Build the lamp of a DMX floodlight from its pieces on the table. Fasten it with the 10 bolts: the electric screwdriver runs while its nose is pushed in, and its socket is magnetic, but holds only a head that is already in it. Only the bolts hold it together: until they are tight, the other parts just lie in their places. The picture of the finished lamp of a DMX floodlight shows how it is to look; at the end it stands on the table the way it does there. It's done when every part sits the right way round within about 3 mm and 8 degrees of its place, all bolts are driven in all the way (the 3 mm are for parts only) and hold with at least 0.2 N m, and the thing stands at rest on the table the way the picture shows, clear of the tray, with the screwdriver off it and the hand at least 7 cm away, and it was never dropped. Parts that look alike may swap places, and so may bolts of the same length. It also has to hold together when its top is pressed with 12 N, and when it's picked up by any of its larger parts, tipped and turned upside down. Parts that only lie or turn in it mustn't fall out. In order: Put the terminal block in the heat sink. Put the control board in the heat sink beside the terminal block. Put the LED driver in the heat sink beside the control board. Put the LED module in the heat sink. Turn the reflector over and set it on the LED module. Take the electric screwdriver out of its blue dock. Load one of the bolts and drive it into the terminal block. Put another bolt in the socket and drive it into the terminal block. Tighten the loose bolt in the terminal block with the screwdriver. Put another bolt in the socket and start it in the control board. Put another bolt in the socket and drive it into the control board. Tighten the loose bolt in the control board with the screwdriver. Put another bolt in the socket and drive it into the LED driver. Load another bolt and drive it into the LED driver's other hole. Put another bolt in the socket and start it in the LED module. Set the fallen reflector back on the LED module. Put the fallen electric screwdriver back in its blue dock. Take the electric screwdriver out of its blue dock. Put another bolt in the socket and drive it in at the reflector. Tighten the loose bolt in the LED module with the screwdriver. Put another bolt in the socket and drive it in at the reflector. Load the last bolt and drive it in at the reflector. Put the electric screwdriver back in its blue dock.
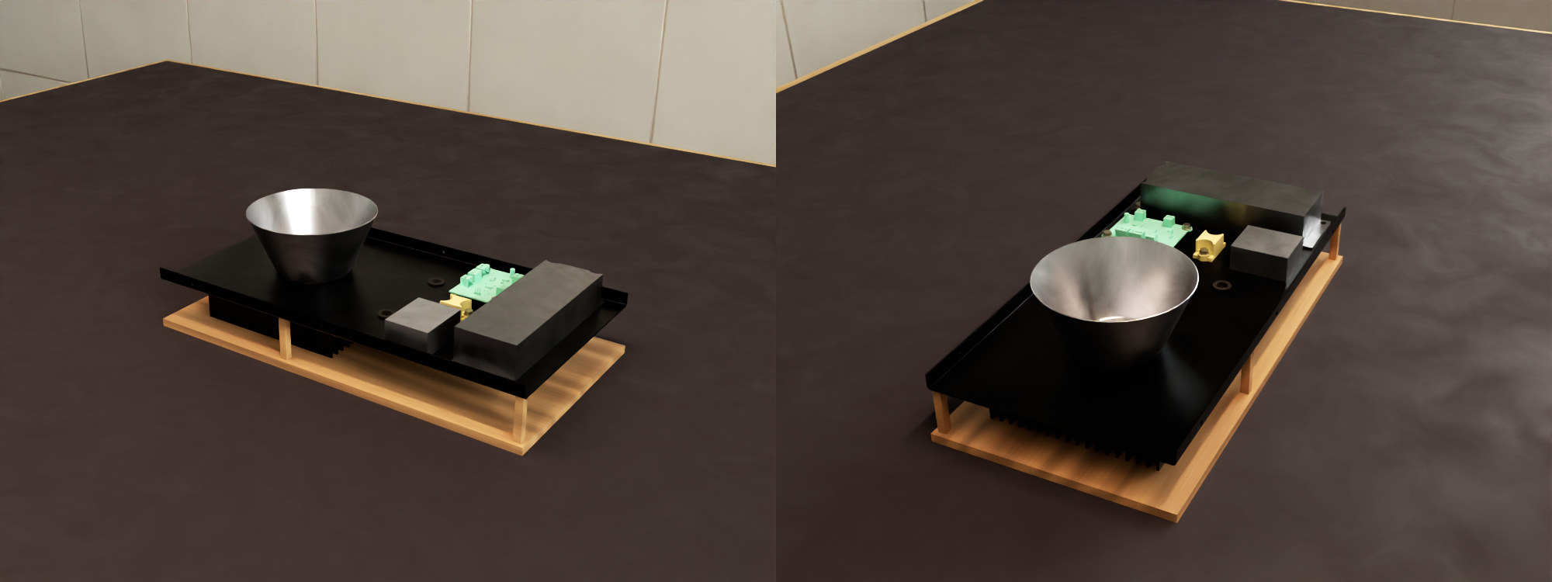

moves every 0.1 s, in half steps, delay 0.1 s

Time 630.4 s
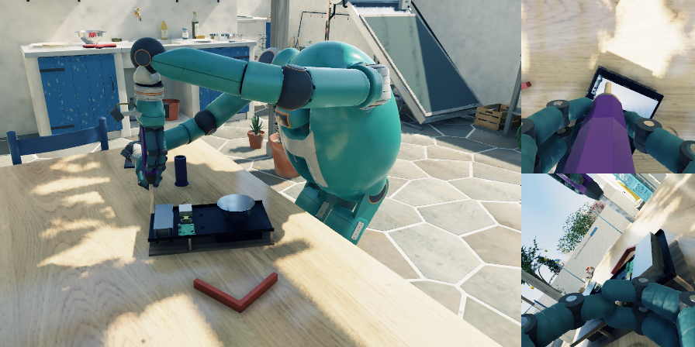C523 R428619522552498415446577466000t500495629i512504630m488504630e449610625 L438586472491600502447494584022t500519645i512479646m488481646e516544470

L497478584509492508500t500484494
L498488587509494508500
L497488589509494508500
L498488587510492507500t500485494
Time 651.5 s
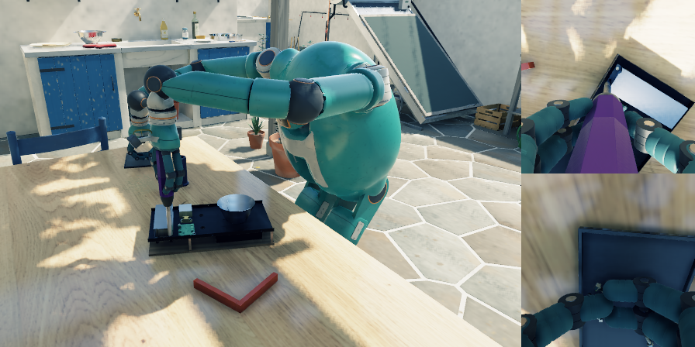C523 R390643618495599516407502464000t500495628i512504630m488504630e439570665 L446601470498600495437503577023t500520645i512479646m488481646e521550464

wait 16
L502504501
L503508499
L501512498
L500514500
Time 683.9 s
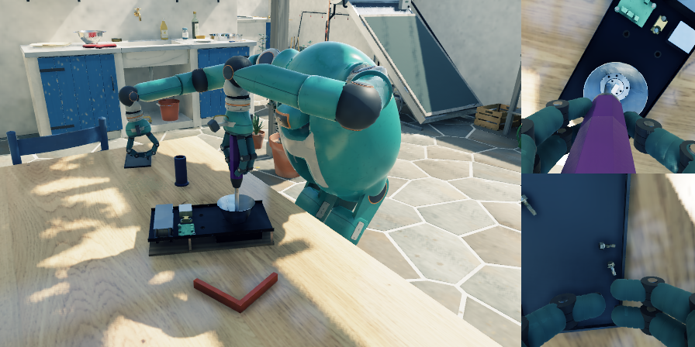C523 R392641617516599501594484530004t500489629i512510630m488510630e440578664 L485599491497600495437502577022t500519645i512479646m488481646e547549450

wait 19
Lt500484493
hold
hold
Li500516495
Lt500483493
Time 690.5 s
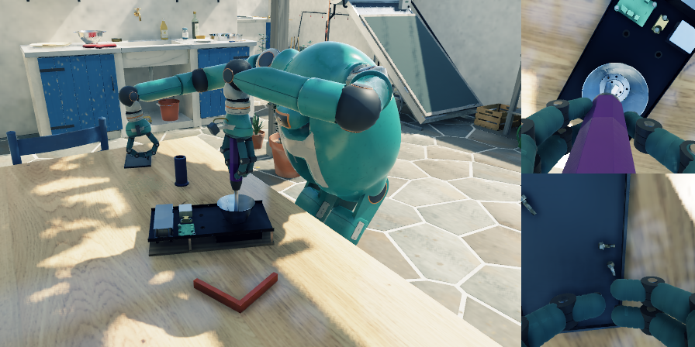C523 R392641617516599501594484530004t500489629i512510630m488510630e440578664 L485601491497600495437502577022t500519645i512479646m488481646e547550450

L503492499
hold
hold
L502498501
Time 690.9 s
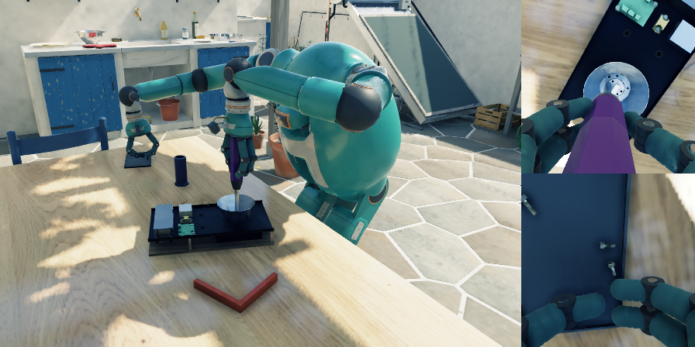C523 R392641617516599501594484530004t500489629i512510630m488510630e440578664 L486600491497600495437502577023t500519645i512479646m488481646e547549450

L502500501
L500502500
L500502500
L499504502
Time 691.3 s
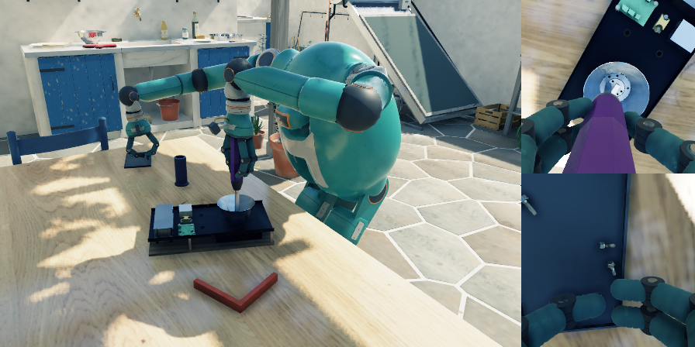C523 R392641617516599501594485530004t500489629i512510630m488510630e440578664 L486600491497600495437502577023t500519645i512479646m488481646e547550450

hold
L502504501
hold
hold
L500504500
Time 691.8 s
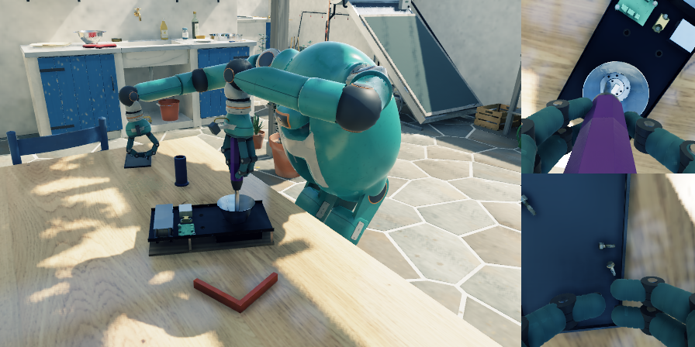C523 R392641617516599501594484530004t500489629i512510630m488510630e440578664 L486601492497600495437502577022t500519645i512479646m488481646e547550450

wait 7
L500498500
L500494500
L500494500
hold
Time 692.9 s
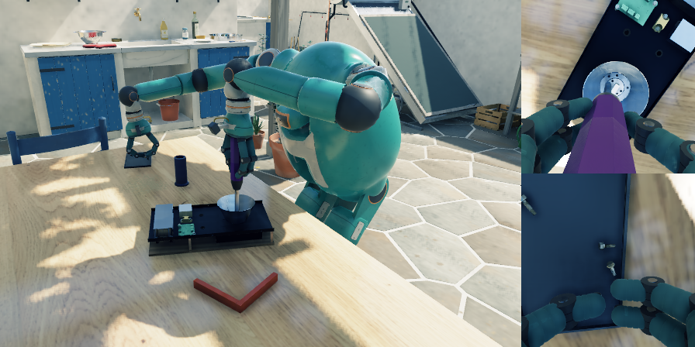C523 R392641617516599501594484530004t500489629i512510630m488510630e440578664 L486600492497600495437502577023t500519645i512479646m488481646e547550450

L502498501
hold
L500502500
L500502500
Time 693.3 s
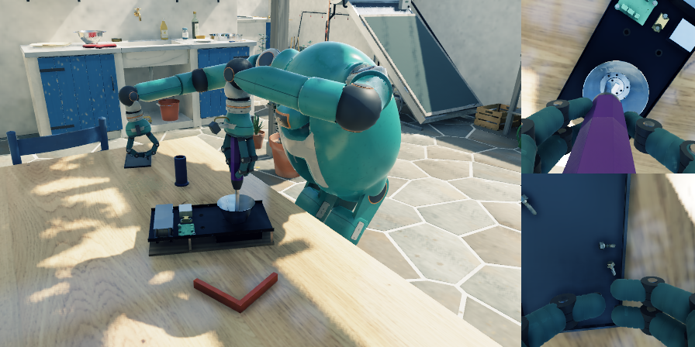C523 R392641617516599501594485530004t500489629i512510630m488510630e440578664 L486600492497600495437502577023t500519645i512479646m488481646e547549450

L500504500
L499504502
hold
Lm500511496
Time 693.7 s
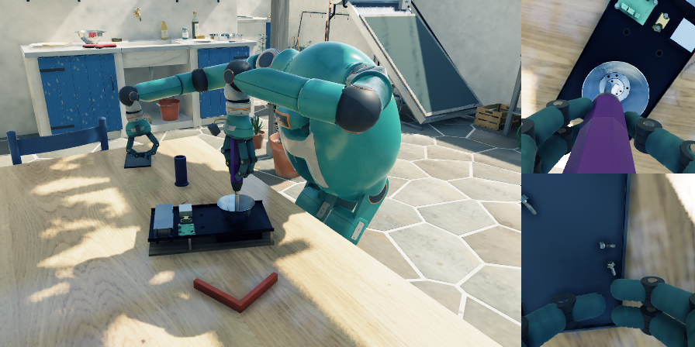C523 R392641617516599501594485530004t500489629i512510630m488510630e440578664 L486601492497600495437502577023t500519645i512479646m488481646e547550450

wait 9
L501500498
L503506499
L503510499
L500510500
L500512500t500484494
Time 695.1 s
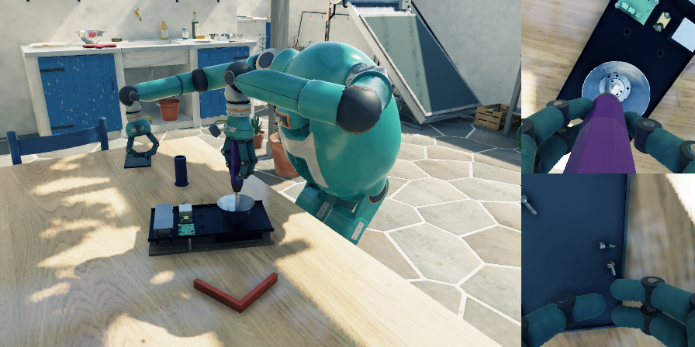C523 R392641617516599501594485530004t500489629i512510630m488510630e440578664 L486602492497600495437502577022t500519645i512479646m488481646e547550450

hold
hold
hold
L500508500
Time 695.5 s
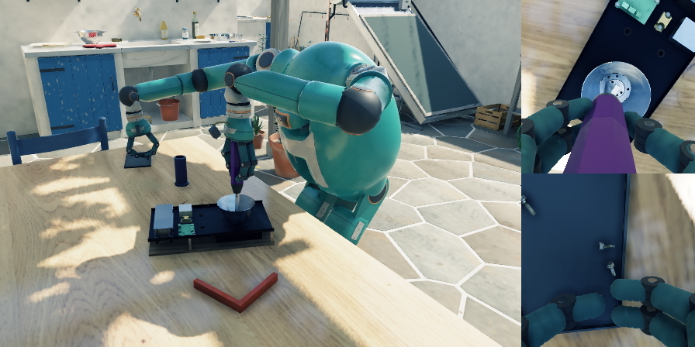C523 R392641617516599501594484530004t500489629i512510630m488510630e440578664 L486603492497600495437502577022t500519645i512479646m488481646e547551450

hold
L501508498
Li500515496
L501508498
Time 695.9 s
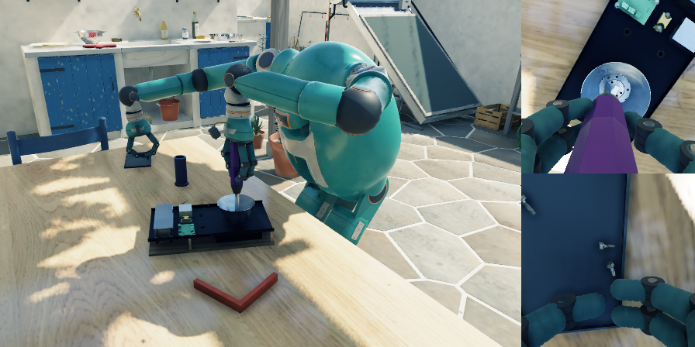C523 R392641617516599501594484530004t500489629i512510630m488510630e440578664 L486603492497600495437502577022t500519645i512479646m488481646e547551450

L500508500i500515495
L503510502
L506510502t500483493m500509497
Li500512496
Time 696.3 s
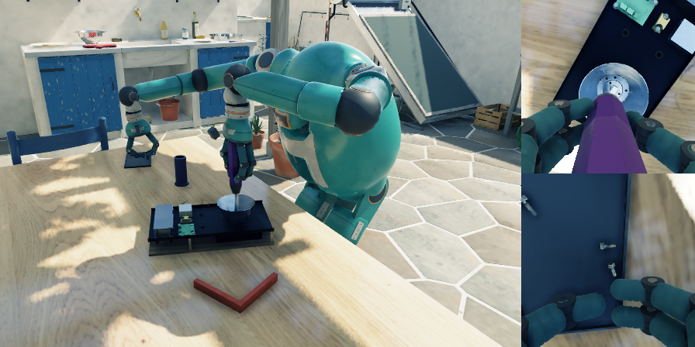C523 R392641617516599501594484530004t500489629i512510630m488510630e440578664 L485603492497600495436501577023t500521645i512480646m488482645e547551450

Li500516495m500511496
Lt500484493i500517494m500511496
Li500518494m500505498
Lt500482493i500517495m500502500
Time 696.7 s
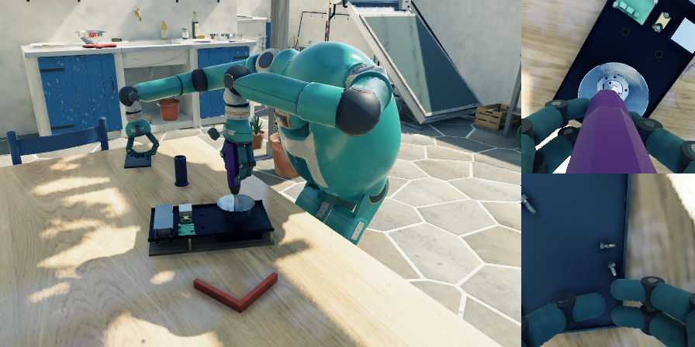C523 R392642617516599501594484530004t500489629i512510630m488510630e440578664 L485604492497600496436502577020t500520645i512478646m488488643e547551450

Lt500483493m500502500
Lt500486494i500517495m500499501
L490506501t500495498i500516496m500498501e491550503
Lt500500502m500499501
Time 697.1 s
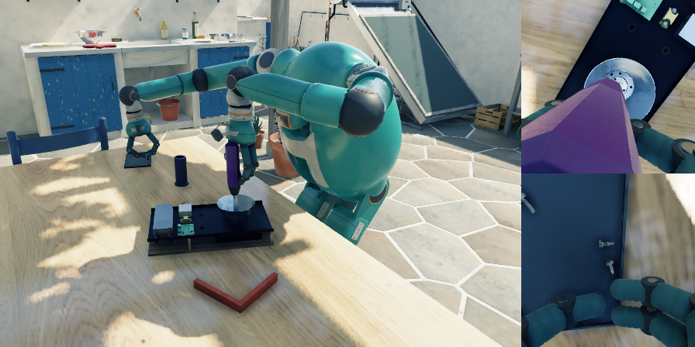C523 R393641617516599501594485530004t500489629i512510630m488510630e440578664 L487604491497600495436502577002t500505639i512481645m488492642e548552450

L501508498t500515507i500493504m500490504
L503500499500500500500
R500498500
hold
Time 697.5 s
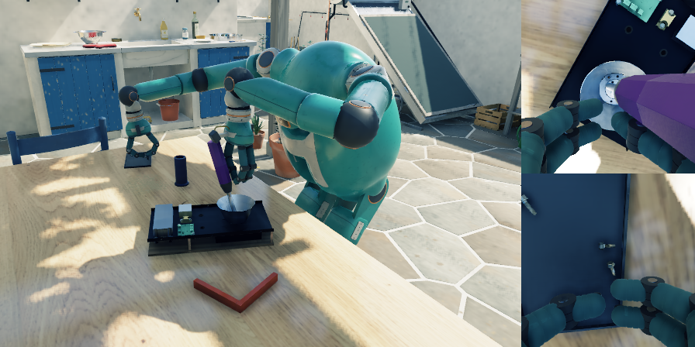C523 R392641617516599501594485530004t500489629i512510630m488510630e441578664 L486605491497600495436502577012t500514644i512485646m488485646e547558450

hold
hold
hold
hold
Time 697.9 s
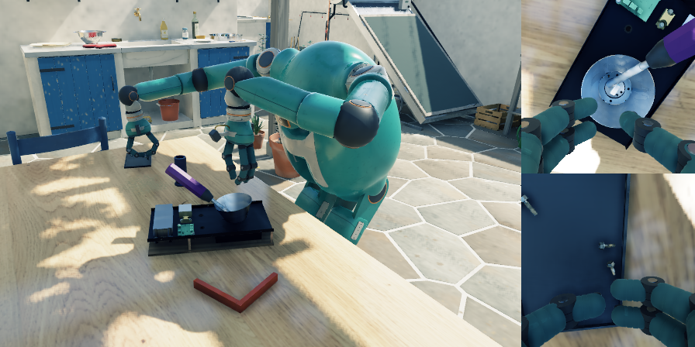C523 R392641617516599501594484530004t500489629i512510630m488510630e441577664 L486605492497600495436502577019t500519645i512483647m488482646e547558450

hold
hold
hold
hold
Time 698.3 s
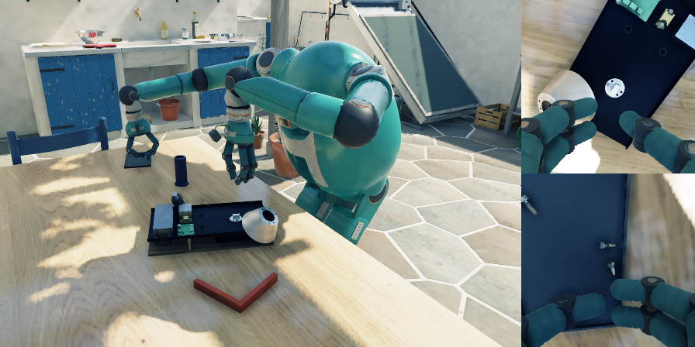C523 R392641617516599501594485530004t500489629i512510630m488510630e441577664 L486605492497600495436502577019t500519645i512483647m488482646e547558450

hold
hold
hold
hold
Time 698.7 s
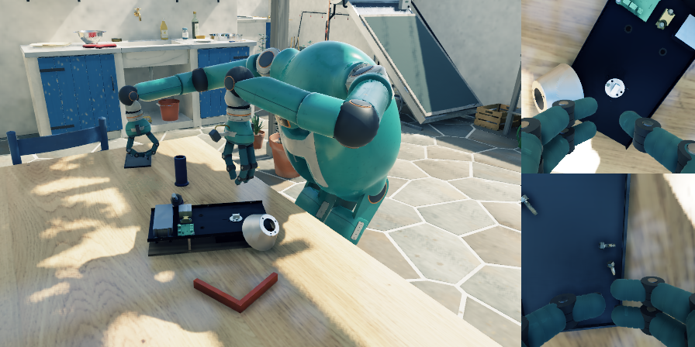C523 R392641617516599501594485530004t500489629i512510630m488510630e441577664 L486605492497600495436502577019t500519645i512483647m488482646e547558450

hold
hold
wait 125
L500500500502496501500t500508500i500492500m500492500
L502500497503488502500
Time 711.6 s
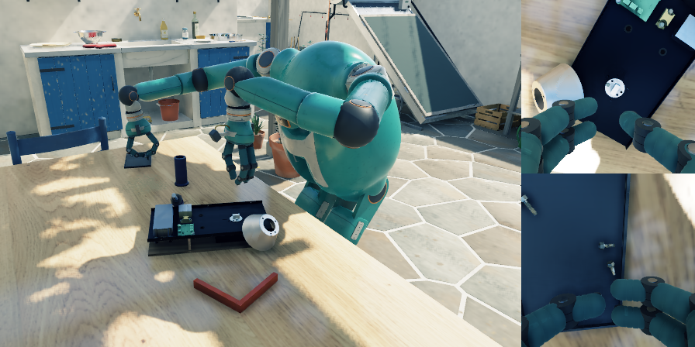C523 R392641617516599501594484530004t500489629i512510630m488510630e441577664 L486605492497600496436502577020t500519645i512482647m488482646e547558450

L506502494504478505500t500507500i500493500m500493500
L509504489507466507500
L512504489512454508500
L516504487513446509500
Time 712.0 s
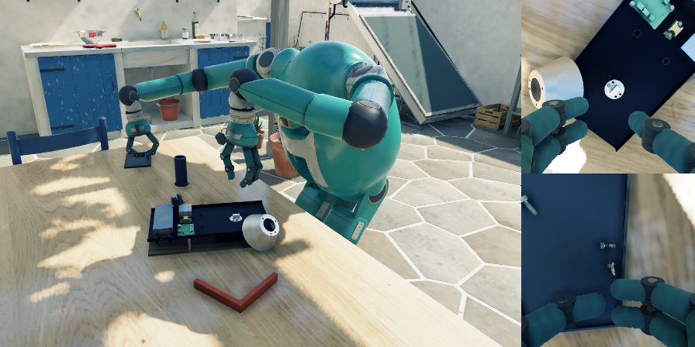C523 R392641617516599501594484530004t500489629i512510630m488510630e441577664 L487605490494600499422496563035t500527645i512475647m488474646e551558449

L516506487514442507500
L514504485517442506500
L514504485517442506500
L515504484518442505500
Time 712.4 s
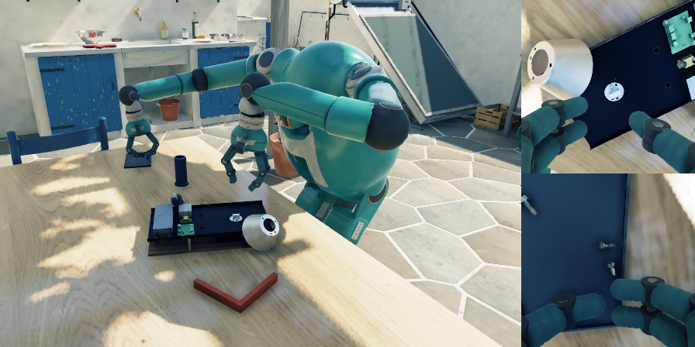C523 R392641617516599501594484530004t500489629i512510630m488510630e441577664 L490606487487599507404486524036t500527645i512474647m488474647e561558447

L514504485519442503500
L516506487521442501500
L516506487521442501500
L517504485523442501500
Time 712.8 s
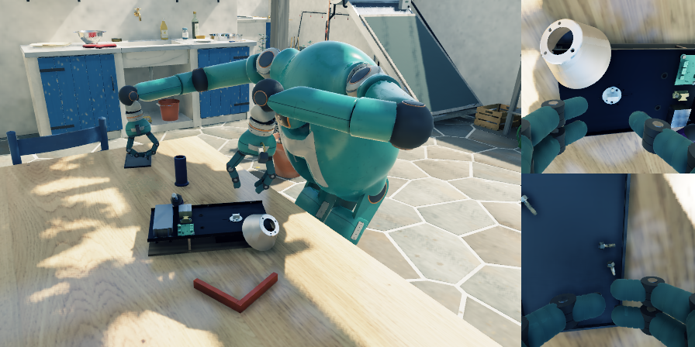C523 R392641617516599501594484530004t500489629i512510630m488510630e441577664 L494607485480597514404483479036t500527645i512474647m488474647e572557446

L515504484524444499500
L515506484525444498500
L514506485524444496500e545472508
Re500500500 L516504487525446495500
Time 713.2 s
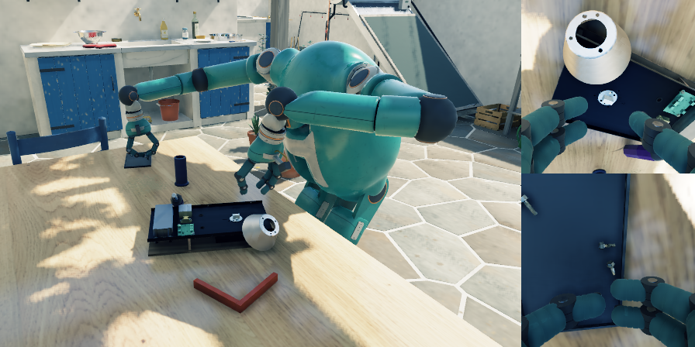C523 R392641617516599501594484530004t500489629i512510630m488510630e441577664 L497608482474594521421492439036t500527645i512474647m488474647e583553447

L517504485527446496500
L518514488529446493500
L513496484528446494500
L516508487532448492500
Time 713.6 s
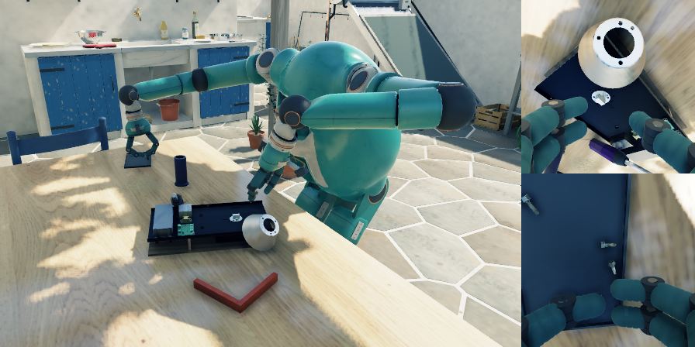C523 R392640617516599501594485530004t500489629i512510630m488510630e440577664 L500609479467590527452509413036t500527645i512474647m488474647e591548449

L516508487532448492500
R500502500 L514506485531450489500
L514506485532450487500
L514506485532450487500
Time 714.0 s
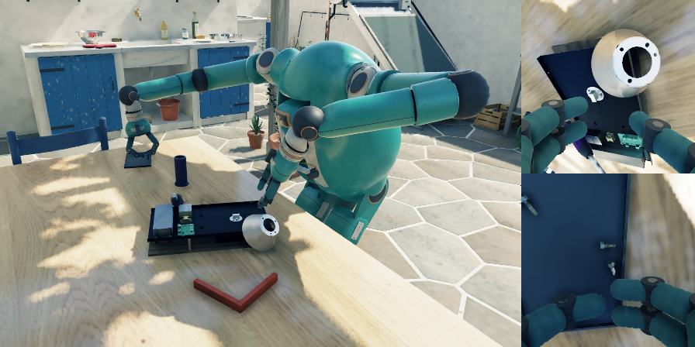C523 R392641617516599501594485530004t500489629i512510630m488510630e441577664 L503610476461586534489533406036t500527645i512474647m488474647e598543452

L516508487535450487500
L515510488535452487500
L512512489536454485500
L509514489537454484500
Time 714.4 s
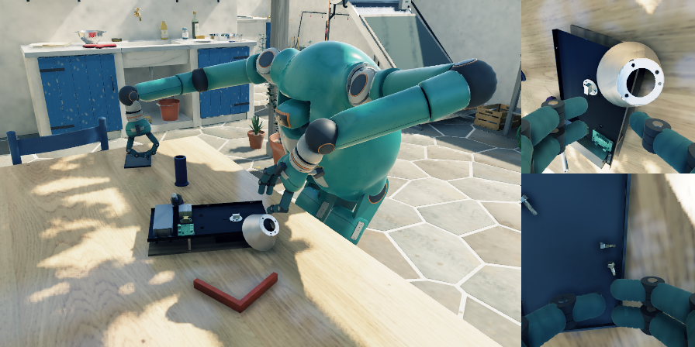C523 R392641617516599501594485530004t500489629i512510630m488510630e441578664 L506612473455580540526555421036t500527645i512474647m488474647e601538454

L505520496537456484500
L498530503533462486500
L491534511525472488500
L486530515513484494500
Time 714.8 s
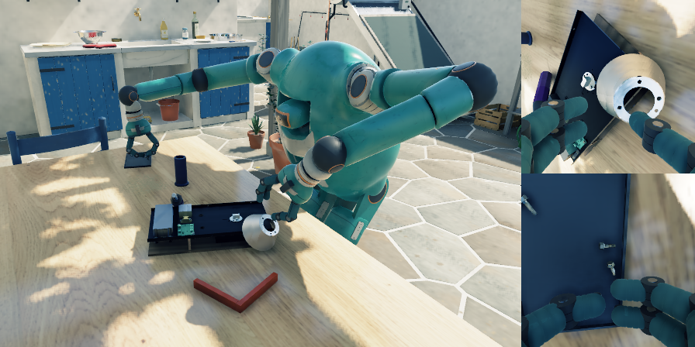C523 R392641617516599501594484530004t500489629i512510630m488510630e441578664 L506617473451574546554567449036t500527645i512474647m488474647e602539454

L487520513
L493510507500500500500
hold
hold
